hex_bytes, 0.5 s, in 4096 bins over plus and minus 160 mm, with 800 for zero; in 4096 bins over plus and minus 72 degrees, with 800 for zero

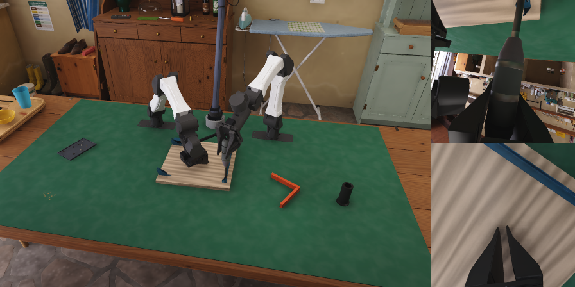R -41 889 1120, 21 97 15, 57 0 -82, 12. L 29 763 1001, -51 49 -71, 81 0 -58, 35. Camera 916, 0 58 82, 100 0 0

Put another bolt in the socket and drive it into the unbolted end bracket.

8008008008027FE7FAD59804800802800800800AA3
